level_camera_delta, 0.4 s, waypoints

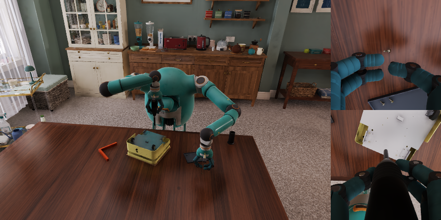R -63 645 1236, -2 100 2, -100 -2 0, 21, tips 0 -19 146, 12 21 146, -12 17 147. L 227 881 977, 0 100 0, -97 0 22, 5, tips 0 12 130, 12 -11 131, -12 -10 131. Base. Camera 922, 0 46 89, 100 -1 0

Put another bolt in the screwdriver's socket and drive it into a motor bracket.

R500499500499500500485t500530484i500472486m500479491 L500500500500504500501t500499500i500501500m500500500 B500500500
